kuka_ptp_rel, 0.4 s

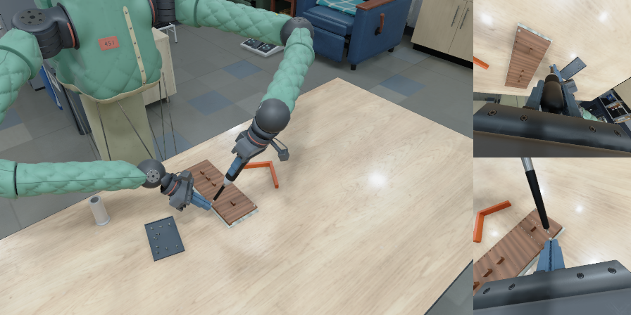R joints 71 48 -98 115 -141 32 40, 740 -58 832, 48 58 -66, 76 -64 -1, 2. L joints 84 31 -88 87 -68 82 67, 805 16 992, -31 -35 -88, 26 -92 28, 32. Torso joints 694. Base. Camera 1422 -450 1693, -61 46 -65, 62 78 -2

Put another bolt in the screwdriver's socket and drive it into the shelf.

R: PTP_REL {A1 -0.27, A2 -0.08, A3 -0.01, A4 -0.22, A5 -0.26, A6 -0.16, A7 0.03}
R: GRIP(0.4)
L: PTP_REL {A1 0.57, A2 -0.35, A3 -2.63, A4 0.57, A5 0.25, A6 -2.24, A7 15.86}
L: GRIP(0.0)
SET_torso({t1 3.2})
